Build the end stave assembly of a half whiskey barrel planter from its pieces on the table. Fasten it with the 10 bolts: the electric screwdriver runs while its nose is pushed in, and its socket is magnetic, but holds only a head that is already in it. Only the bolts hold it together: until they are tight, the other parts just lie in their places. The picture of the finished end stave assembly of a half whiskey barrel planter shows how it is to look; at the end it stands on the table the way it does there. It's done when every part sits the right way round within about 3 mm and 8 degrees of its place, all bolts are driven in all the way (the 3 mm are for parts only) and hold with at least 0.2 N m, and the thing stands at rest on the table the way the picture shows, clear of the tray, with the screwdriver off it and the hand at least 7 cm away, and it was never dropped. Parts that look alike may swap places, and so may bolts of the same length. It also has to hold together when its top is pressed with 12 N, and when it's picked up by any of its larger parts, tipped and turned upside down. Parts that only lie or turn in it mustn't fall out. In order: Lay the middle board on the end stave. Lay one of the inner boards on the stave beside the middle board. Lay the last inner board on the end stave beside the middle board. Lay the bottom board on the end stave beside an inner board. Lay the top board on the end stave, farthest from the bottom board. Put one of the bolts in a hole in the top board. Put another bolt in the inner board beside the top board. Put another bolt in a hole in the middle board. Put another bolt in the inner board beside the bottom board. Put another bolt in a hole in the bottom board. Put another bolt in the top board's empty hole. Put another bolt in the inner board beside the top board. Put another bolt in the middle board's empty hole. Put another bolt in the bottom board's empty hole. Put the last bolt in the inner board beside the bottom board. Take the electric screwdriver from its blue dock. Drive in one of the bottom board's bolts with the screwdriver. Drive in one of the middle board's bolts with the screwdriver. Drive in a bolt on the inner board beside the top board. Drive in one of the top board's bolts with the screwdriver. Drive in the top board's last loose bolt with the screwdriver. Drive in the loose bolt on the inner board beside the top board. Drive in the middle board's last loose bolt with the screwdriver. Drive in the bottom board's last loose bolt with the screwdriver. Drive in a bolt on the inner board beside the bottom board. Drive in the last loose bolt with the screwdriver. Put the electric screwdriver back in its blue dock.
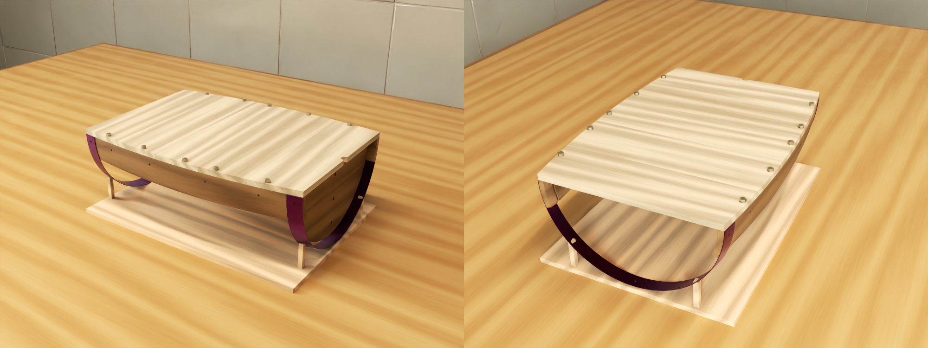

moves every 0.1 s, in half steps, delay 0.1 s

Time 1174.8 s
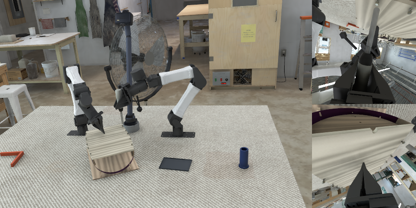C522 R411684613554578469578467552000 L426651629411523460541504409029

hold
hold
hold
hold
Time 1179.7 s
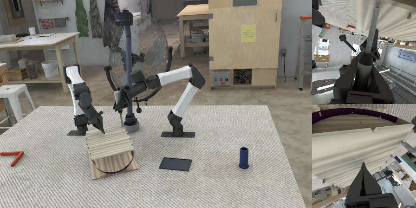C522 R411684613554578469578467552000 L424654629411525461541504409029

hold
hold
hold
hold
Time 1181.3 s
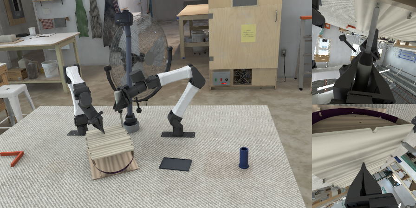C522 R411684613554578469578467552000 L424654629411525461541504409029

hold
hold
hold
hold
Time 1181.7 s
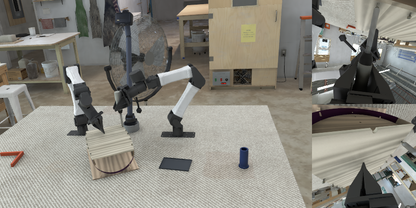C522 R411684613554578469578467552000 L424654629411525461541504409029

hold
hold
hold
hold
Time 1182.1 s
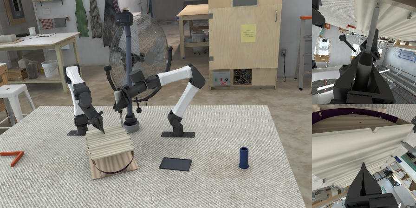C522 R411684613554578469578467552000 L424654629411525461541504409029

hold
hold
hold
hold
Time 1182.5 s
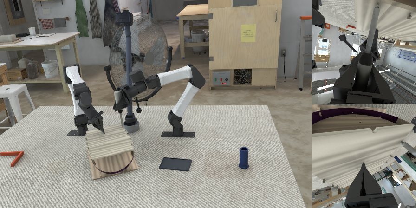C522 R411684613554578469578467552000 L424654629411525461541504409029

hold
hold
hold
hold
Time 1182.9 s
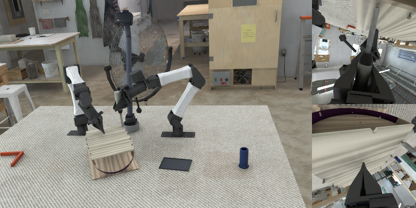C522 R411684613554578469578467552000 L424654629411525461541504409029

hold
hold
hold
hold
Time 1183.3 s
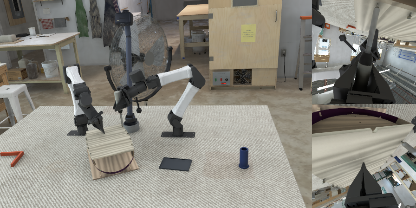C522 R411684613554578469578467552000 L424654629411525461541504409029

hold
hold
hold
hold
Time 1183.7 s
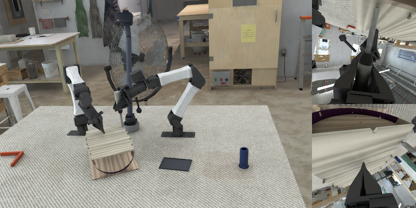C522 R411684613554578469578467552000 L424654629411525461541504409029

hold
hold
hold
hold
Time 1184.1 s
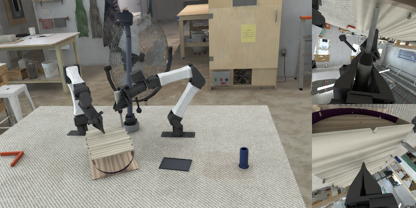C522 R411684613554578469578467552000 L424654629411525461541504409029

hold
hold
hold
hold
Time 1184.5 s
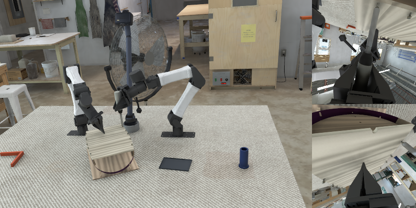C522 R411684613554578469578467552000 L424654629411525461541504409029

hold
hold
hold
hold
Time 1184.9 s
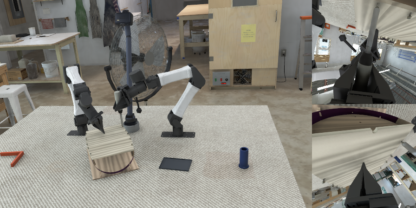C522 R411684613554578469578467552000 L424654629411525461541504409029

hold
hold
hold
hold
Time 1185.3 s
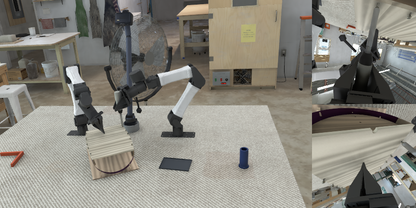C522 R411684613554578469578467552000 L424654629411525461541504409029

hold
hold
hold
hold
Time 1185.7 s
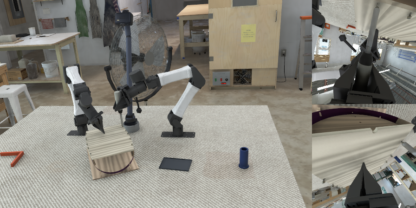C522 R411684613554578469578467552000 L424654629411525461541504409029

hold
hold
hold
hold
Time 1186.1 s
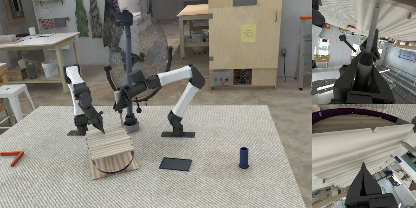C522 R411684613554578469578467552000 L424654629411525461541504409029

hold
hold
hold
hold
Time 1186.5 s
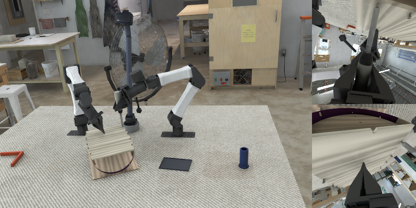C522 R411684613554578469578467552000 L424654629411525461541504409029

hold
hold
hold
hold
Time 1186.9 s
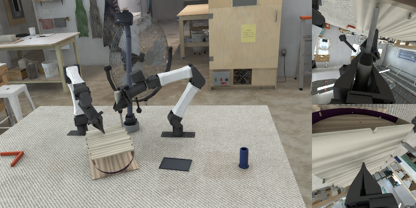C522 R411684613554578469578467552000 L424654629411525461541504409029

hold
hold
hold
hold
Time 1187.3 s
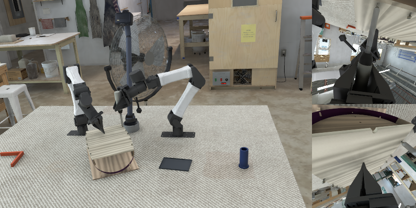C522 R411684613554578469578467552000 L424654629411525461541504409029

hold
hold
hold
hold
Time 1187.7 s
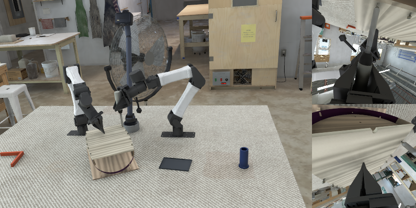C522 R411684613554578469578467552000 L424654629411525461541504409029

hold
hold
hold
hold
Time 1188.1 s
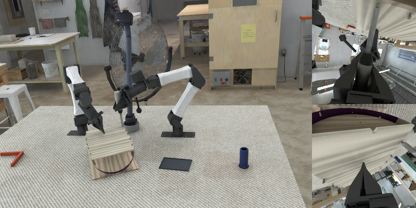C522 R411684613554578469578467552000 L424654629411525461541504409029

hold
hold
hold
hold
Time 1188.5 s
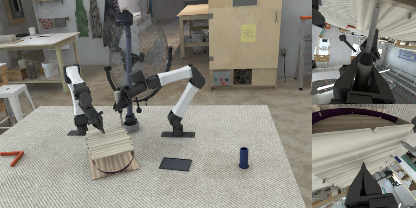C522 R411684613554578469578467552000 L424654629411525461541504409029

hold
hold
L495476498
L501488502498500505500
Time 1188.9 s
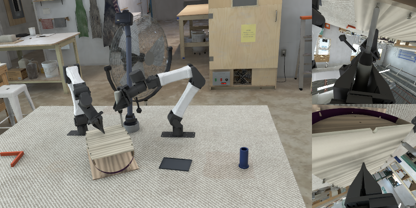C522 R411684613554578469578467552000 L424654629411525461541504409029

L511506503498500501500
L518532504500500491500
L522556504500500479500
L531584503502500467500
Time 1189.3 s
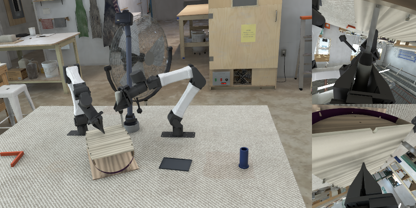C522 R411684613554578469578467552000 L425655629411525461541504409029

L541610505504500457500
L547630507505500450500
L552642508504500445500
L552644508506500444500
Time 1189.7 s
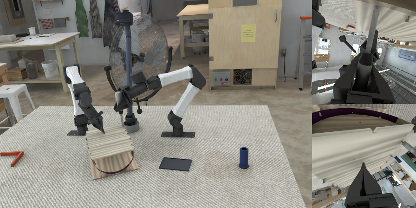C522 R411684613554578469578467552000 L425656630411525461541504409029

hold
L554642507
L554642507505502443500
L552642508
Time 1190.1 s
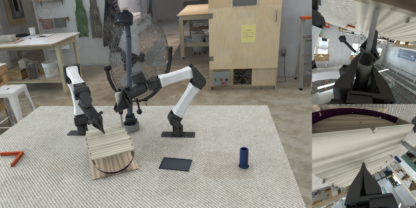C522 R411684613554578469578467552000 L425656630411524461541504409029

hold
hold
hold
hold
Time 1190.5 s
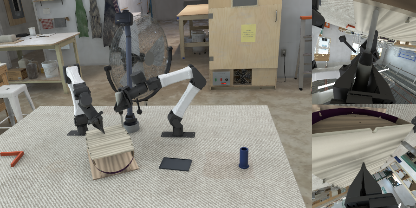C522 R411684613554578469578467552000 L425656630411525461541504409029

hold
hold
hold
hold
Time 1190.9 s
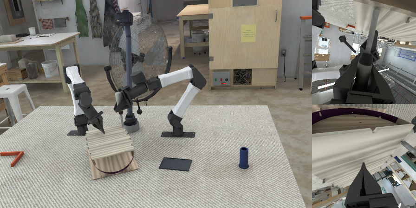C522 R411684613554578469578467552000 L425656630411525461541504409029

hold
hold
hold
hold
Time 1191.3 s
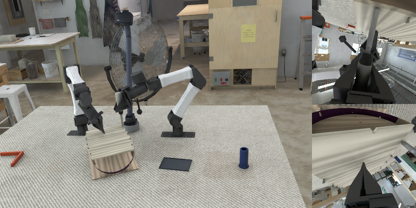C522 R411684613554578469578467552000 L425656630411525461541504409029

hold
hold
hold
hold
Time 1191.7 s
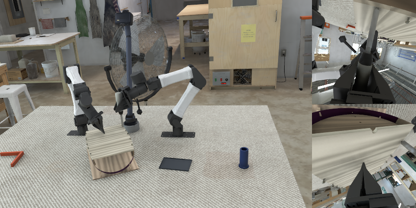C522 R411684613554578469578467552000 L425657630411525461541504409029

hold
hold
hold
hold
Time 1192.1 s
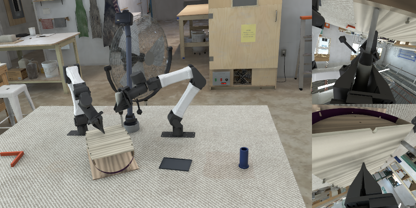C522 R411684613554578469578467552000 L425657630411525461541504409029

hold
hold
hold
hold
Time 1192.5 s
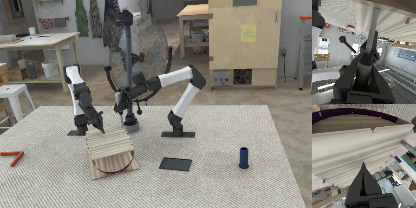C522 R411684613554578469578467552000 L425657630411525461541504409029

hold
hold
hold
hold
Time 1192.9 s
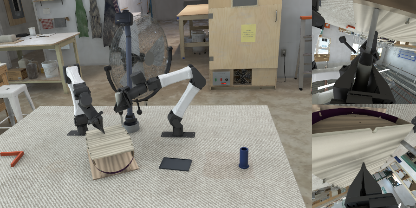C522 R411684613554578469578467552000 L425657630411525461541504409029

hold
hold
hold
hold
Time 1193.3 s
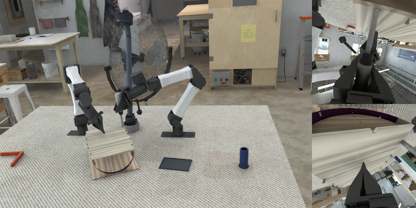C522 R411684613554578469578467552000 L425657630411525461541504409029

hold
hold
hold
hold
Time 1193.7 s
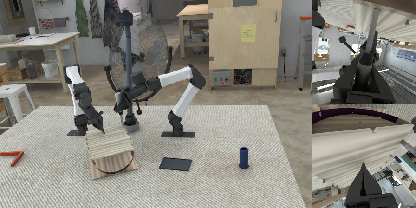C522 R411684613554578469578467552000 L425657630411525461541504409029

hold
hold
hold
hold
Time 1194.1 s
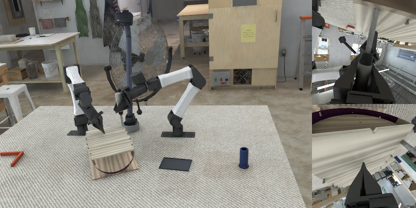C522 R411684613554578469578467552000 L425657630411525461541504409029

hold
hold
hold
hold
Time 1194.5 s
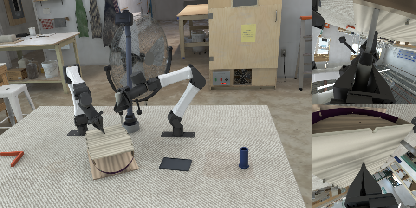C522 R411684613554578469578467552000 L425657630411525461541504409029

hold
hold
hold
hold
